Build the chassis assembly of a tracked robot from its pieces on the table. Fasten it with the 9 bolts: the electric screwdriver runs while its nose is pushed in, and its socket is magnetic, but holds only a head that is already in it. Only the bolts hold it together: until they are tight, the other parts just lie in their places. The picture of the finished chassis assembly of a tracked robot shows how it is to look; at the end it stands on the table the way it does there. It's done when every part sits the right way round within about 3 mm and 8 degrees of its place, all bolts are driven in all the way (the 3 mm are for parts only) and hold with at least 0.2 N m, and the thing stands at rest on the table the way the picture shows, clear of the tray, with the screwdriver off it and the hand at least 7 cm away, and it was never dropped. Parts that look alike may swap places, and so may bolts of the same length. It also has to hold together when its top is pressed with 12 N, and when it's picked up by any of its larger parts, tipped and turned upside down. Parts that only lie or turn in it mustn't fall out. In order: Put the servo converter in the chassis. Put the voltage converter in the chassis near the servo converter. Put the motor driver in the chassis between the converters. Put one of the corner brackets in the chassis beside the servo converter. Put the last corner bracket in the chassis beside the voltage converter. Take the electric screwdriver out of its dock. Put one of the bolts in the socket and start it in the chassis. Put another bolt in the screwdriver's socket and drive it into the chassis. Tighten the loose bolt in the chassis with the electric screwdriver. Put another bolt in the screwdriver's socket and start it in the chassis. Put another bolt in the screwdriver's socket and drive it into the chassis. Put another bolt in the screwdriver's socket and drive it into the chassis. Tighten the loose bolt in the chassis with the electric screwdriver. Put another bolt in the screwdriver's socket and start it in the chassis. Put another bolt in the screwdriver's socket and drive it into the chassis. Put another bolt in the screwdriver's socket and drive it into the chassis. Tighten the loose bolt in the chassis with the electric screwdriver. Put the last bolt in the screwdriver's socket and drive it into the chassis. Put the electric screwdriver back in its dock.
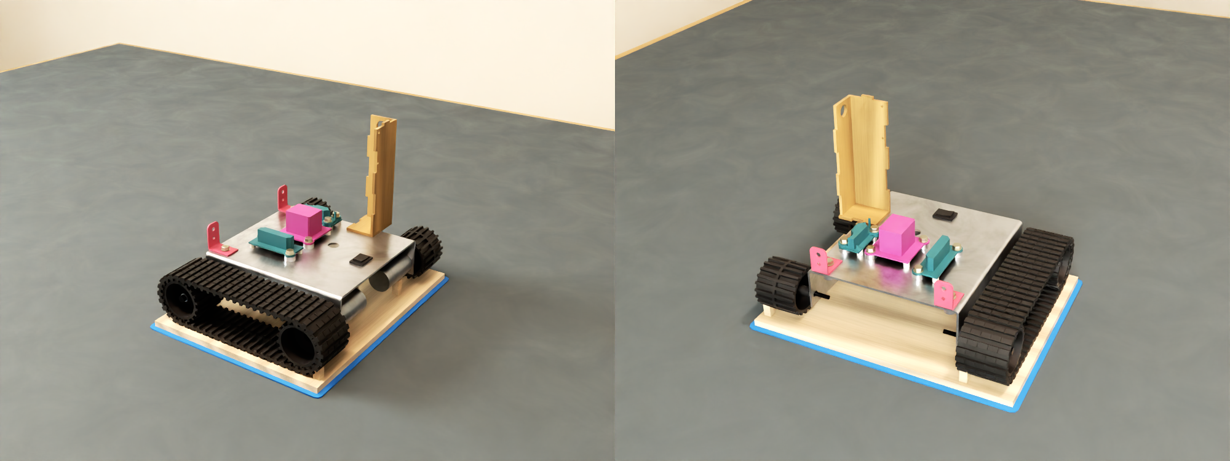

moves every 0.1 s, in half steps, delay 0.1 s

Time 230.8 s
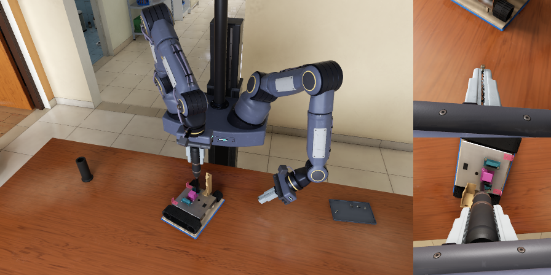C539 R487678434500600500403500525032e458578495 L544720426425566500499500600002e582606447

hold
R499506502
hold
hold
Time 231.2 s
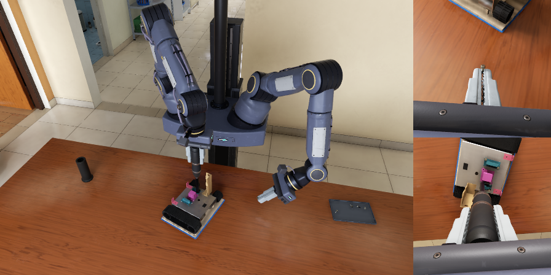C539 R487678434500600500403500525032e459578495 L544720426425566500500500600002e582606447

hold
hold
hold
hold
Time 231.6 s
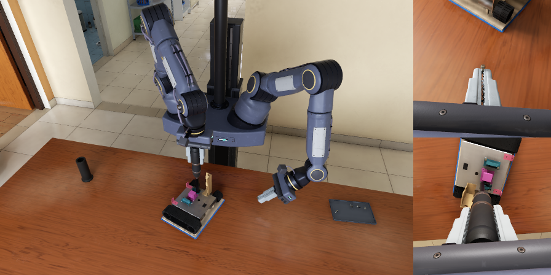C539 R487678434500600500403500525032e458578495 L544720426425566500500500600002e582606447

hold
R499506502
hold
hold
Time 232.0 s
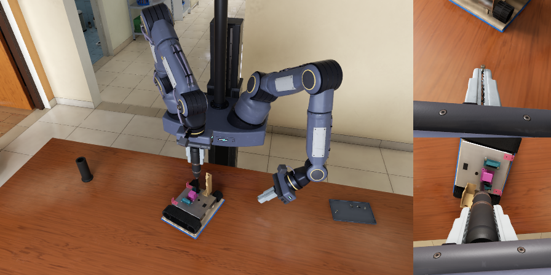C539 R487678434500600500403500525032e459578495 L544720426425566500500500600002e582606447

hold
hold
hold
hold
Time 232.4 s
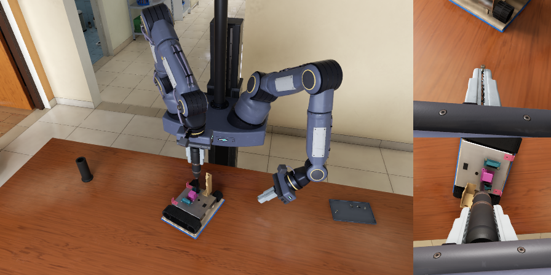C539 R487678434500600500403500524032e459578495 L544720426425566500500500600002e582606447

hold
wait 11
R497502503
R497496503
R499486502
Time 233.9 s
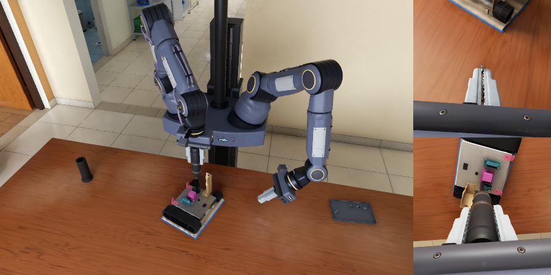C539 R487678434500600500403500525032e458578495 L544720426425566500500500600002e582606447

R499474502
R499460502
R499456502500502500500
R499456502500504498500
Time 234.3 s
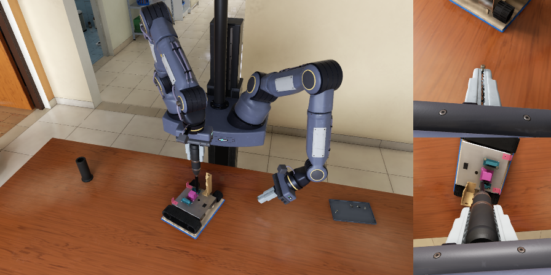C539 R487673434500600500403500525032e457577498 L544720426425566500500500600002e582606447

R500450500500508494500
R500438500500514490500
R501422498500522485500
R507418496501524481500
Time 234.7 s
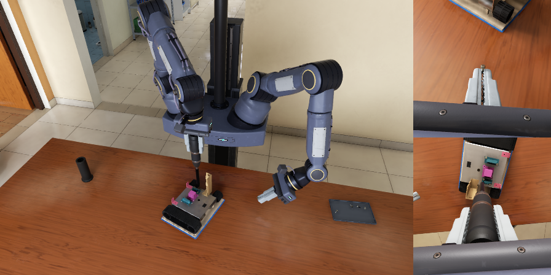C539 R487662434505600500406505533032e454575502 L544720426425566500500500600002e582606447

R521426493503526479500
R537446491503528481500
R557472488505528480500
R569492487505526480500
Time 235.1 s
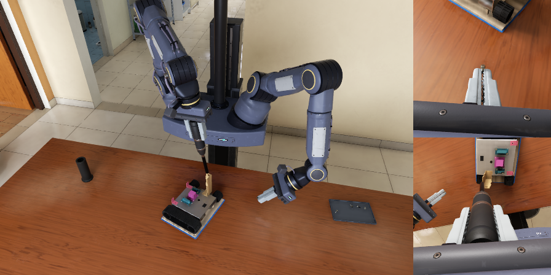C539 R493649432519598500415516551032e454574503 L544720426425566500500500600002e582606447

R577500485507526480500
R577508485507526480500
R569522487509526479500
R555540488509526479500
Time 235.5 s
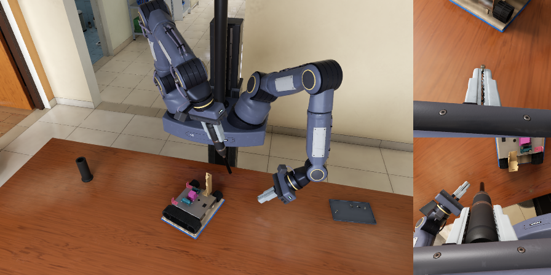C539 R509650428533594501429524567032e458577497 L544720426425566500500500600002e582606447

R537564491510526481500
R523578494510524481500 L499498502
R510580498508520484500
R504570501507514488500
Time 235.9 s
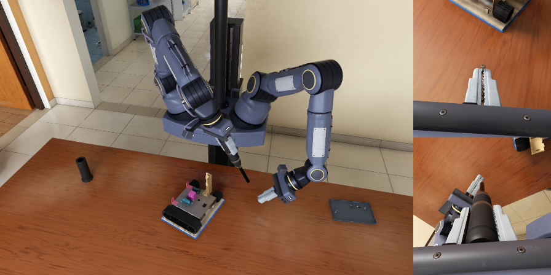C539 R517664426546589500446527580032e458581490 L544720426425566500500500600002e582606447

R502548501504508493500
R503530503503506495500
R503514503
R501508504
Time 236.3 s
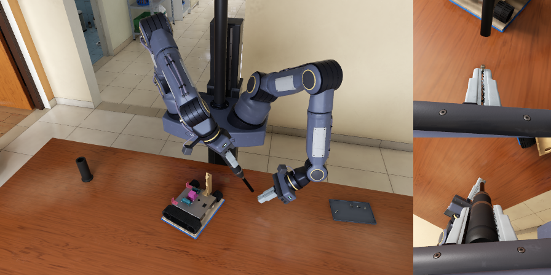C539 R518673426550587500453527584032e458584487 L544720426425566500500500600002e582606447

hold
hold
R499496502
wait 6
L499496502
L492490502500500502500
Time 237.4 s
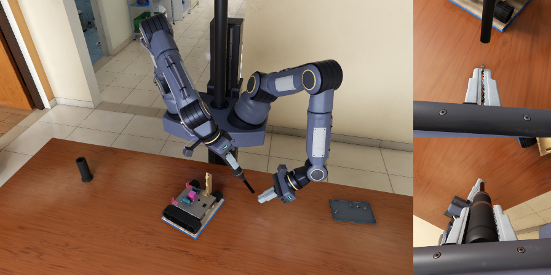C539 R518674426550587500453527584032e458584487 L544720426425566500500500600002e582606447

L488482501501500504500
L486476501
L486474503
L486476503
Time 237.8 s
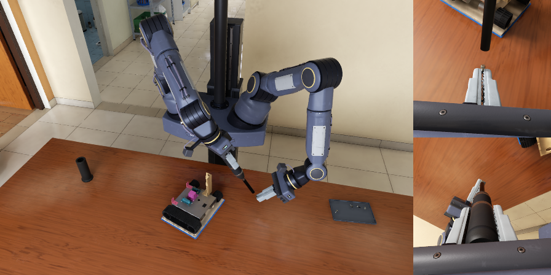C539 R518674426550587500453527584032e458584487 L542717426424565500500500600002e581603448

L488482501
L492486500
L494488501
L497492503
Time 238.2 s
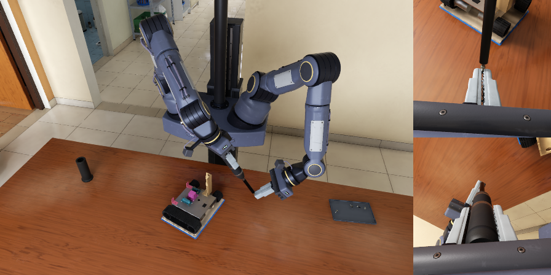C539 R518674426550587500453527584032e458584487 L540713426424565500500500600002e580601450

L497494503
hold
R499498502498496499500 L499496502
R499498502494488500500 L499496502
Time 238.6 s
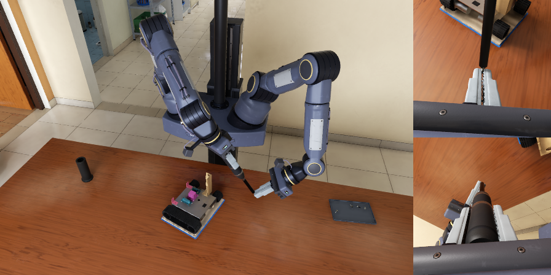C539 R518674426550587500452527584032e458584486 L540712426424565500500500600002e580600450

R499498502488478501500
R499498502480466501500
R499498502473456500500 L497496503499500502500
R497500503469448500500
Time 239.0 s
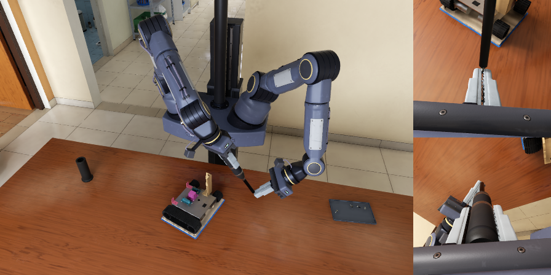C539 R518674426550587501438535570032e456585486 L540712426424565500500500600002e580600450

R497500503469446500500
R499500502467446500500 L498496500
R501498504467446500500
R499498504467446500500 L499496502
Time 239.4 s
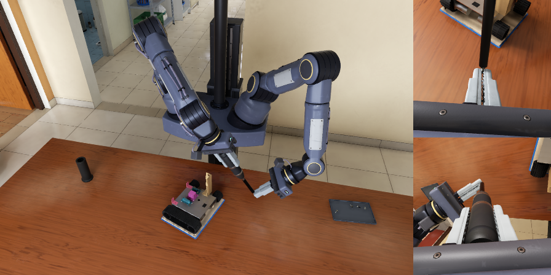C539 R518674426550587500418547532032e452586485 L540712426424565499499500600002e580600450

R499498502469446500500 L497496503500500500500
R499498502471450499500
R499498502475456500500 L499496502
R499498502481466499500
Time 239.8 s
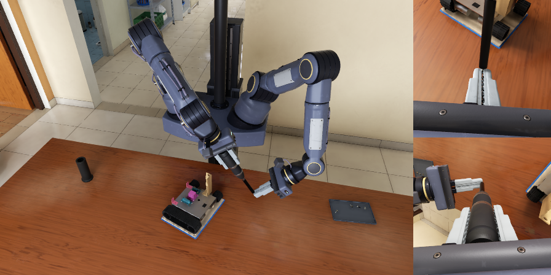C539 R518674426550587500414549490032e449587483 L539712426424565500499500600001e580600450

R499498502487478499500
R499498502494490500500
hold
hold
